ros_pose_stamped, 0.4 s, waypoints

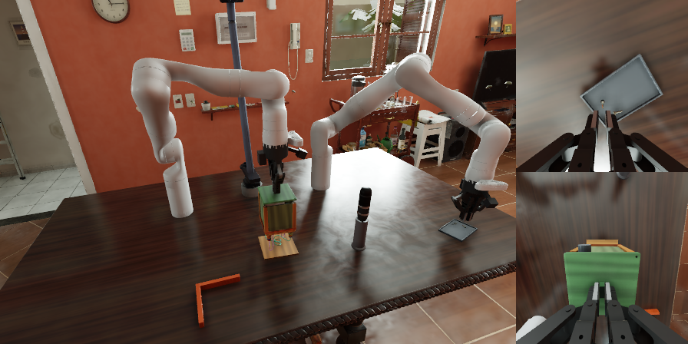R 404 -11 245, -1 0 -100, 100 -9 -1, 7. L 525 672 53, 1 0 -100, -32 -95 0, 10. Camera 1140 -254 665, -87 22 -43, 27 96 -5
right_pose: {position: {x: 0.4036, y: -0.0107, z: 0.2446}, orientation: {x: -0.739, y: -0.674, z: 0.003, w: 0.001}}
right_gripper: {position: 0.0068}
left_pose: {position: {x: 0.5246, y: 0.6719, z: 0.0532}, orientation: {x: 0.987, y: -0.161, z: 0.003, w: 0.001}}
left_gripper: {position: 0.0100}

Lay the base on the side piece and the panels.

right_pose: {position: {x: 0.4034, y: -0.0119, z: 0.2426}, orientation: {x: -0.743, y: -0.670, z: 0.002, w: 0.002}}
right_gripper: {position: 0.0000}
left_pose: {position: {x: 0.5247, y: 0.6715, z: 0.0534}, orientation: {x: 0.987, y: -0.162, z: 0.003, w: 0.001}}
